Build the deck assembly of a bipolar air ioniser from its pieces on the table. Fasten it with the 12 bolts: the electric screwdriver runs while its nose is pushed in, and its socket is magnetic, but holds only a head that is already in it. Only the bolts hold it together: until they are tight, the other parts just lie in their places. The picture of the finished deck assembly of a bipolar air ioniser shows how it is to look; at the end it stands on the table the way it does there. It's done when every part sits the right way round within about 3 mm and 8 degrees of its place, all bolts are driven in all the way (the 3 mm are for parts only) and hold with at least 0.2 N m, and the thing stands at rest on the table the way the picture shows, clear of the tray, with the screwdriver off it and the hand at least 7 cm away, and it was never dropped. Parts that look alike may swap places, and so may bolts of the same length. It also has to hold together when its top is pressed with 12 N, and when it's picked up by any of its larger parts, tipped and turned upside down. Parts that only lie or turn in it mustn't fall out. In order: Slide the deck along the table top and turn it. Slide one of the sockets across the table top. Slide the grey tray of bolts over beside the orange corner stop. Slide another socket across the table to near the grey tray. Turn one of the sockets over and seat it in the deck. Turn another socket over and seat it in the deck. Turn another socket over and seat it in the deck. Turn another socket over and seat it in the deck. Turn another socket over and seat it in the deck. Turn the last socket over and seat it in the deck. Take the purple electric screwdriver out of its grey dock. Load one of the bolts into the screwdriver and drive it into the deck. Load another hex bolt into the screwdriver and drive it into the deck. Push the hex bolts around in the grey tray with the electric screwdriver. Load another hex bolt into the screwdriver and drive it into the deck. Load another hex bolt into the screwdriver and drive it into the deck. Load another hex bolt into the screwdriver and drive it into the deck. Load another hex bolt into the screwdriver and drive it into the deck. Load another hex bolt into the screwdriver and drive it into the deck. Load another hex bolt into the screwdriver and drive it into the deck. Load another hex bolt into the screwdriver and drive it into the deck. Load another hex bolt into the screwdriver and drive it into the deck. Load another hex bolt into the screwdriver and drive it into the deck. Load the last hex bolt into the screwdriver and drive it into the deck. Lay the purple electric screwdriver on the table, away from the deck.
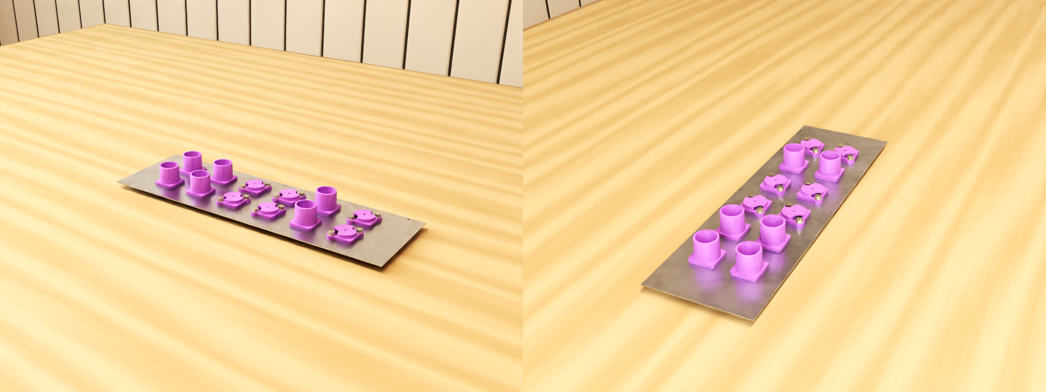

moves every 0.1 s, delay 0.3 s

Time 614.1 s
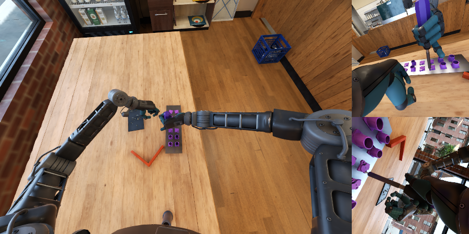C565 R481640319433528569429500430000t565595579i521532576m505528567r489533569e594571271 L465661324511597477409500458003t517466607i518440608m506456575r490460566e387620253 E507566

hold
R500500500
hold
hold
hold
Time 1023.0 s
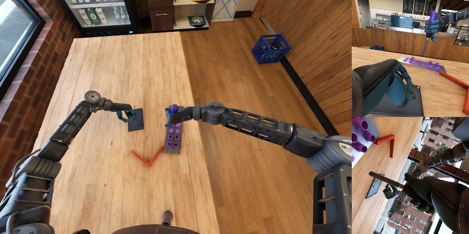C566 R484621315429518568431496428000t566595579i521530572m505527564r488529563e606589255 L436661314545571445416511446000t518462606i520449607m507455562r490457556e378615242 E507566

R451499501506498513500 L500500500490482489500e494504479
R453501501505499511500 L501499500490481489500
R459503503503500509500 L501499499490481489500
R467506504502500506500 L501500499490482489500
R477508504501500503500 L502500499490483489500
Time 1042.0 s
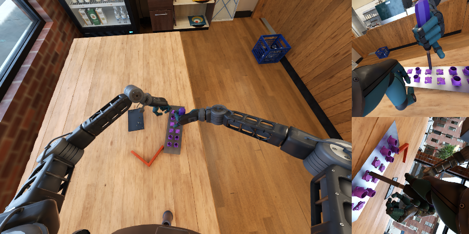C565 R498641324433529568429501430000t566595579i521530572m505527564r488529563e610588257 L482661329511597477409500459003t518466606i518440608m507457574r490460566e394616266 E507566

hold
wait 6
R501500500
hold
hold
R500500499
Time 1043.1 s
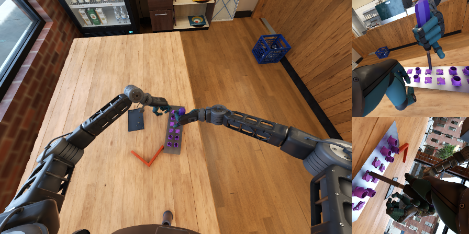C565 R498641324433529568429501430000t566595579i521530572m505527564r488529563e610588257 L482661329511597477409500459003t518466606i518440608m507457574r490460566e394616266 E507566

R501500499
R502500500
hold
R501500501
R499500501
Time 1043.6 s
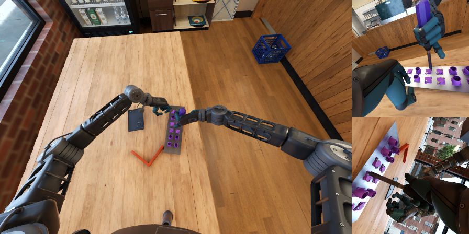C565 R498641323433529568429501430000t566595579i521530572m505527564r488529563e610589256 L482661329511597477409500459003t518466606i518440608m507457574r490460566e394616266 E507566

hold
R498500500
R500500499
hold
R502500500
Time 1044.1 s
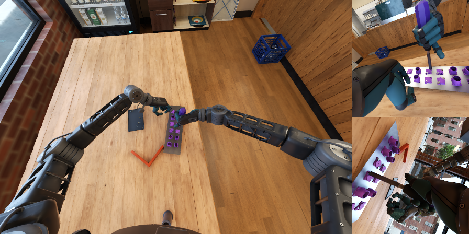C565 R498641324433529568429501430000t566595579i521530572m505527564r488529563e610589257 L482661329511597477409500459003t518466606i518440608m507457574r490460566e394616266 E507566

hold
hold
hold
R500499500
hold
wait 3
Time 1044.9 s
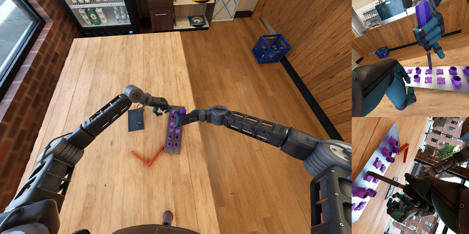C565 R498641323433529568429501430000t566595579i521530572m505527564r488529563e610589256 L482661329511597477409500459003t518466606i518440608m507457574r490460566e394616266 E507566

R500500500
R500501500
R500502501
R500503501
R500505500
R500505500
R500505500
R500505500
hold
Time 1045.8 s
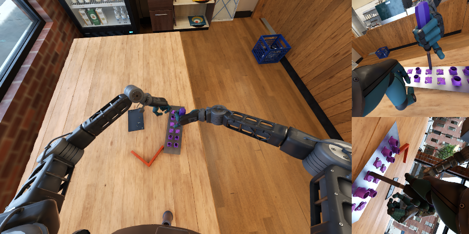C566 R500643325433529568429500429000t566595579i521530572m505527564r488529563e612590259 L484662331511597477409500458003t518466606i518440608m507457574r490460566e397617267 E507566

hold
R500504499
hold
hold
R500505499
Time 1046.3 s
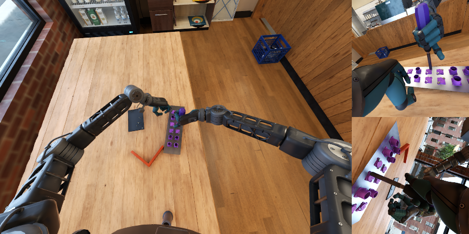C566 R500643326433530568429500429000t566595579i521530572m505527564r488529563e611590259 L484662331511597477409500458003t518466606i518440608m507457574r490460566e397617267 E507566

hold
hold
hold
R500505499
hold
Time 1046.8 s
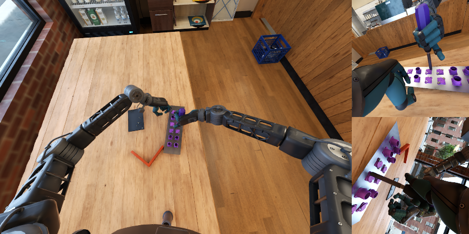C566 R499644325433530568429501429000t566595579i521530572m505527564r488529563e611590259 L484662331511597477409500458003t518466606i518440608m507457574r490460566e397617267 E507566

hold
hold
R500505500
hold
hold
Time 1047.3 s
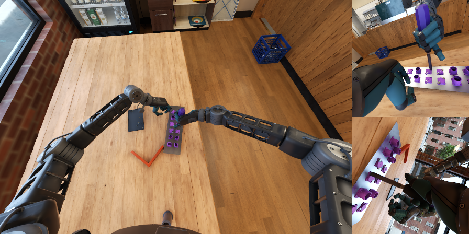C566 R499644325433530568429501429000t566595579i521530572m505527564r488529563e611590259 L484662331511597477409500458003t518466606i518440608m507457574r490460566e397617267 E507566

R501505499
hold
hold
hold
hold
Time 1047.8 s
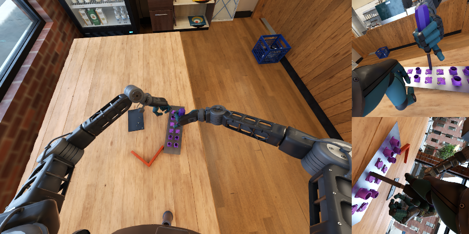C566 R499644326433530567429500429000t566595579i521530572m505527564r488529563e611590259 L484662331511597477409500458003t518466606i518440608m507457574r490460566e397617267 E507566

hold
R500505500
hold
R500504499
hold
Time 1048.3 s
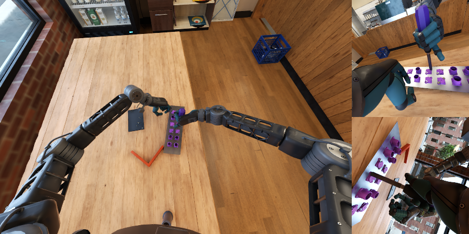C566 R499644326433530568429500429000t566595579i521530572m505527564r488529563e611590259 L484662331511597477409500458003t518466606i518440608m507457574r490460566e397617267 E507566

hold
hold
hold
hold
hold
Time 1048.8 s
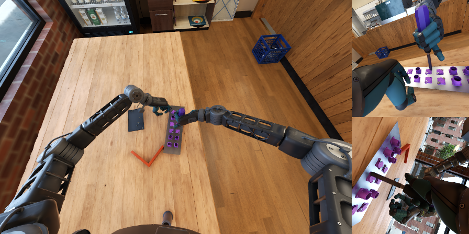C566 R499644326433530567429501429000t566595579i521530572m505527564r488529563e611590259 L484662331511597477409500458003t518466606i518440608m507457574r490460566e397617267 E507566

hold
hold
R500502499
R501501499
R501500499
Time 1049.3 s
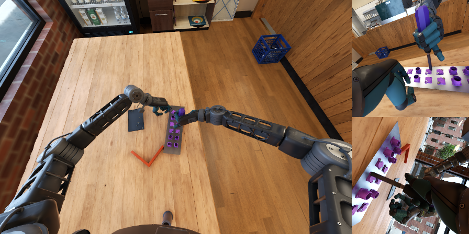C566 R499644326433530568429501429000t566595579i521530572m505527564r488529563e611590259 L484662331511597477409500458003t518466606i518440608m507457574r490460566e397617267 E507566

R501499499
hold
hold
R500501500
hold
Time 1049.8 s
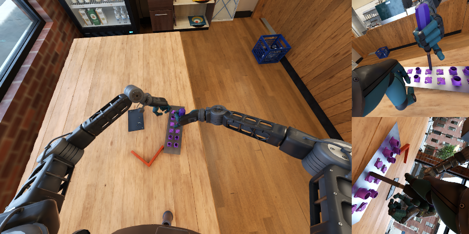C566 R497642324432530568429501429000t566595579i521530572m505527564r488529563e609589258 L481660330511597477409500458003t518466606i518440608m507457574r490460566e394615265 E507566

hold
hold
hold
hold
hold
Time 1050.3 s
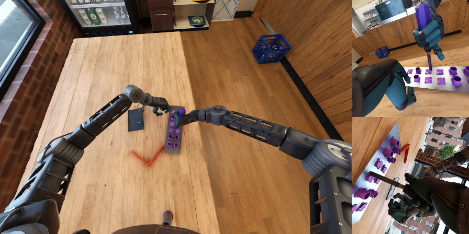C566 R500644325433530568429501429000t566595579i521530572m505527564r488529563e611590259 L484662331511597477409500458003t518466606i518440608m507457574r490460566e397617267 E507566

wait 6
L499500500t500504500i500496500
L491499499501501500500t499507500i499493500
R501500500 L480498497502502501500t500503500i500497500
R500499499 L473498495503502501500t499509501i499491500
R500499499 L472497495503502501500t500504500i500496500
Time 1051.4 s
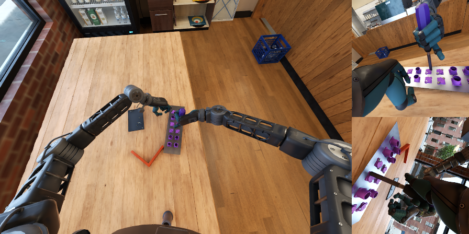C566 R497642324432530568429501429000t566595579i521530572m505527564r488529563e609589258 L480660329511597477409500458009t518470606i518436608m507457574r490460566e393615265 E507566

R501499504496500500500 L472497495503503501500t499511502i498487502
R502500510491500501500 L472498495503503501500t499504500i499497500
R502502514487500502500 L470498495503503501500t498510505i498488508
R502503516485500501500 L467498495504503501500t499508507i499494507
R502505518484500501500 L461499495504504502500t499509508i499490509
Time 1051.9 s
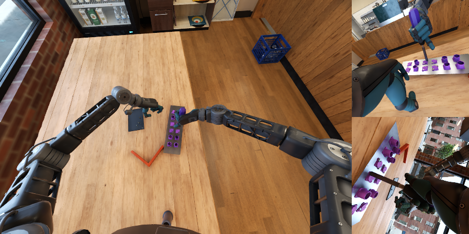C565 R498643325433533566429496430000t566595579i521530572m505527564r488529563e608589258 L465659327508598483407501463025t516481608i516424609m507457574r490460566e383612259 E507566

R501506517483500501500 L456501494504504502500t500507508i500495507
R500504514486500501500e484496512 L455502494505504502500t500509509i500490508e476480480
R500500509491500501500 L455504493505505502500t500509507
R500496505495501500500 L454506493505505502500
R501493502 L454507494505504502500t502502501
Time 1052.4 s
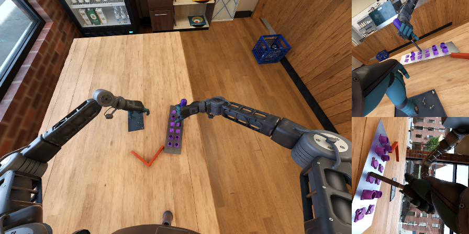C565 R499646333431547555430475434000t566595579i521530572m505527564r488529563e600587264 L444659324504599491405501470046t515494620i515410623m507457574r490460566e370604249 E507566

R501486499502500499500 L460507495504504501500t502501500
R501478497507500499500 L468506496504503501500t499501500
R500474494511500498500 L481504498
R499476488513500498500
R497479484514499498500
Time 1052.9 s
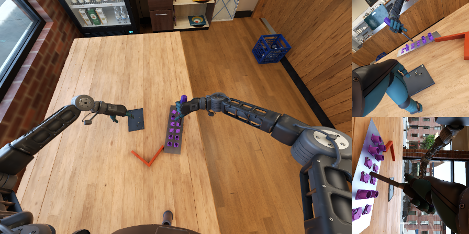C566 R499640330431547556429475434000t566595579i521530572m505527564r488529563e602583260 L421662317501600499403501477054t516500624i515406625m507457574r490460566e362594235 E507566

R497483482515499498500
R497485483513500498500 L500500500
R498488484511500498500
R499491490507499499500
hold
